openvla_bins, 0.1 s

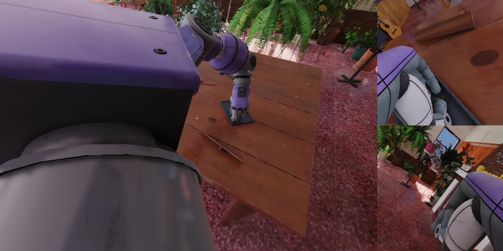R 468 356 220, 41 26 88, 62 -78 -6, 0, tips 21 44 80, 17 47 124, 6 44 75, -10 40 66. L 189 -34 646, -1 70 71, 11 -71 70, 4, tips 17 -33 106, 18 -61 108, 6 -43 74, -10 -41 66. Base. Head 78 50. Camera 473, 0 -64 -77

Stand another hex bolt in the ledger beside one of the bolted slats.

128 128 128 128 128 128 0 128 128 128 128 128 128 128 128 128 128 128 128 128 129 128 128 128 128 9 128 127 128 128 128 128 128 128 128 128 128 128 128 128 128 128 128
